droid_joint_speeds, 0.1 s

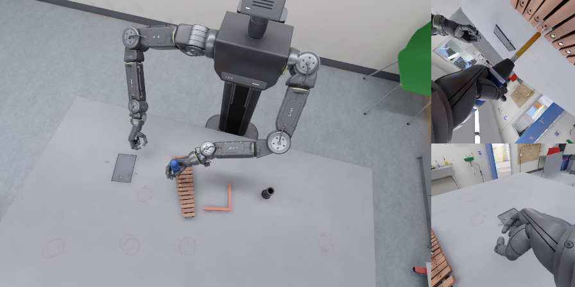R joints -26 75 -12 104 0 -10 135, 443 -396 97, 40 61 -68, 78 -62 -10, 3, tips 15 28 91, 15 51 92, 5 37 62, -8 34 56, -18 33 50. L joints 57 4 -94 76 -27 -28 -4, 564 -191 168, 97 -20 -13, 23 95 23, 0, tips 14 -48 101, 18 -59 104, 4 -34 103, -10 -49 102, -23 -48 91. Torso joints 779. Base. Camera 770 12 1137, -40 -6 -92, -26 96 5

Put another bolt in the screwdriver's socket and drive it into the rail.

[0.00, 0.00, 0.00, 0.00, 0.00, 0.00, 0.00, 0.97, 0.000, 0.000, 0.000, 0.000, 0.000, 0.000, 0.000, 0.000, 0.000, 0.000, 0.000, 0.000, 0.000, 0.000, 0.000, -0.01, 0.01, 0.00, 0.00, 0.02, 0.02, 0.02, 1.00, 0.000, 0.000, 0.000, 0.000, 0.000, 0.000, 0.000, 0.000, 0.000, 0.000, 0.000, 0.000, 0.000, 0.000, 0.000, 0.000, 0.000, 0.000, 0.00]
